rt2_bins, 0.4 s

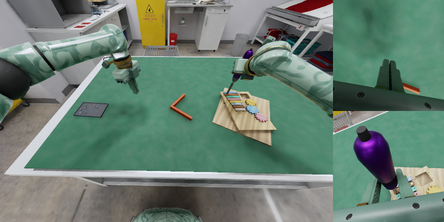R 691 -340 176, 76 -19 -63, -24 -97 0, 31. L 629 147 116, -7 -15 -99, 91 -41 0, 2. Base. Head 0 50. Camera 214 0 455, 65 0 -76, 0 -100 0

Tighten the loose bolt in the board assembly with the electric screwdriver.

0 128 129 126 128 128 128 254 128 128 128 128 128 128 255 128 128 128 128 128
